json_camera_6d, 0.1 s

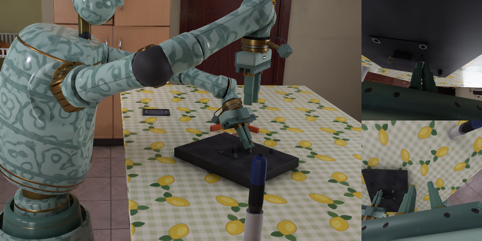R 175 -54 1241, -4 95 31, -51 25 -83, 26. L 218 78 1596, 35 89 -29, 82 -14 55, 4. Base. Camera 617, 4 -95 -31
{"right": {"position": [0.175, -0.054, 1.241], "rotation": [0.861, 0.186, -0.473, -0.506, 0.245, -0.827], "gripper": 0.026}, "left": {"position": [0.218, 0.078, 1.596], "rotation": [-0.447, 0.432, 0.784, 0.824, -0.142, 0.548], "gripper": 0.004}, "base": [0.000, 0.000, 0.000]}

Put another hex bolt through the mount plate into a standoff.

{"right": {"position": [0.175, -0.054, 1.241], "rotation": [0.861, 0.185, -0.473, -0.506, 0.245, -0.827], "gripper": 0.026}, "left": {"position": [0.217, 0.081, 1.597], "rotation": [-0.447, 0.431, 0.784, 0.825, -0.141, 0.547], "gripper": 0.000}, "base": [0.000, 0.000, 0.000]}
